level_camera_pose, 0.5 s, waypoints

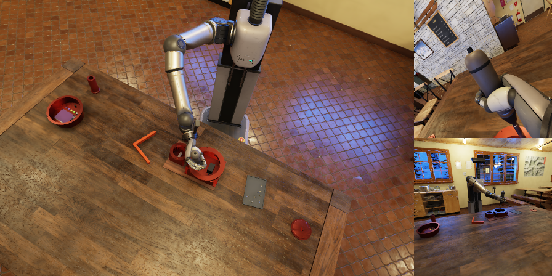R 84 940 446, 79 22 -57, -61 23 -76, 0, tips 14 39 102, 17 46 104, 3 47 104, -10 45 102. Base. Camera 1168, 9 85 52, 100 -10 0
R521735361579522443439523424000t500500500i500500500m500500500r500500500 B500500500

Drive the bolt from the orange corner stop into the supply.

R522743364579522443439524424000t504505498i500492497
